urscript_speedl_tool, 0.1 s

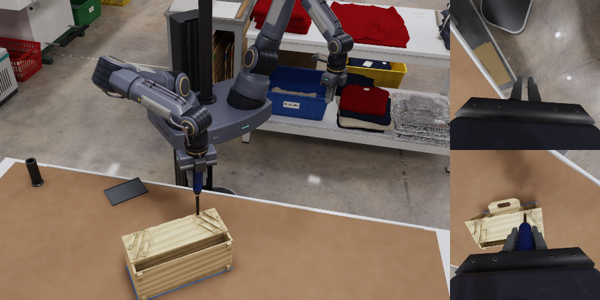R -69 893 982, -1 100 0, 95 1 32, 30. L 418 874 1445, -1 100 0, 67 1 74, 11. Base. Camera 1186, 1 62 79, 100 -2 0

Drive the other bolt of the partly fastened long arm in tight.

speedl(in_tool([0.000, 0.000, 0.000, 0.00, 0.00, 0.00]), a=5) # right
rq_move(254) # right
speedl(in_tool([0.000, 0.000, 0.000, 0.00, 0.00, 0.00]), a=5) # left
rq_move(229) # left
set_base([0.000, 0.000, 0.00])
